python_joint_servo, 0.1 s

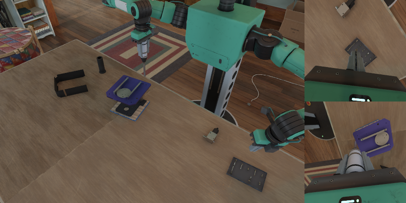R joints 114 51 -89 123 -67 98 -17, 439 -204 316, 0 -1 -100, 100 0 0, 36. L joints 63 78 -59 107 102 -90 70, 494 425 159, -4 -28 -96, -67 72 -19, 2. Torso joints 560. Base. Camera 1095 444 883, -52 -48 -70, -66 75 -2
right.servo_j([1.989, 0.893, -1.561, 2.147, -1.167, 1.709, -0.289])
right.gripper.move(0.036)
left.servo_j([1.100, 1.360, -1.031, 1.876, 1.778, -1.571, 1.227])
left.gripper.move(0.002)
torso.move(0.560)
base.move(0.000, 0.000, 0.000)

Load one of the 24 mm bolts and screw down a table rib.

right.servo_j([1.982, 0.895, -1.565, 2.153, -1.175, 1.703, -0.288])
right.gripper.move(0.026)
left.servo_j([1.171, 1.301, -1.086, 1.867, 1.790, -1.579, 1.231])
left.gripper.move(0.000)
torso.move(0.566)
